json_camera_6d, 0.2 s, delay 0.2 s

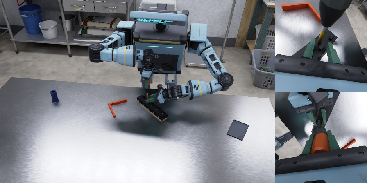R 64 -45 1621, 0 79 61, -31 58 -75, 33. L 74 51 1696, -82 23 52, 31 -59 75, 33. Base. Camera 1133, 0 -79 -61
{"right": {"position": [0.064, -0.045, 1.621], "rotation": [0.951, 0.187, -0.248, -0.311, 0.578, -0.755], "gripper": 0.033}, "left": {"position": [0.074, 0.051, 1.696], "rotation": [-0.478, -0.776, -0.412, 0.306, -0.586, 0.750], "gripper": 0.033}, "base": [0.000, 0.000, 0.000]}

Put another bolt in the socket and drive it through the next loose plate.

{"right": {"position": [0.065, -0.043, 1.622], "rotation": [0.951, 0.187, -0.248, -0.311, 0.578, -0.754], "gripper": 0.000}, "left": {"position": [0.074, 0.050, 1.696], "rotation": [-0.477, -0.776, -0.411, 0.306, -0.586, 0.750], "gripper": 0.033}, "base": [0.000, 0.000, 0.000]}
